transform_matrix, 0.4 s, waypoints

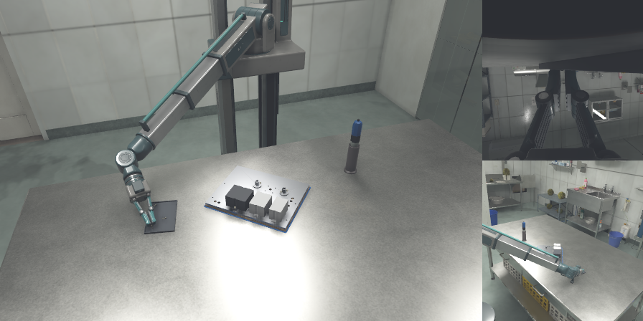R 777 -562 25, 86 22 -47, -25 97 -1, 5. Base. Camera 1682 -464 831, -80 19 -57, 25 97 -4
matrix: -0.454 -0.248 0.856 0.777 -0.121 0.969 0.217 -0.562 -0.883 -0.005 -0.470 0.025; gripper: 0.005
base: 0.000 0.000 0.000

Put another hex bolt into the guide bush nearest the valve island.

matrix: -0.455 -0.248 0.855 0.776 -0.121 0.969 0.217 -0.559 -0.882 -0.005 -0.471 0.025; gripper: 0.008
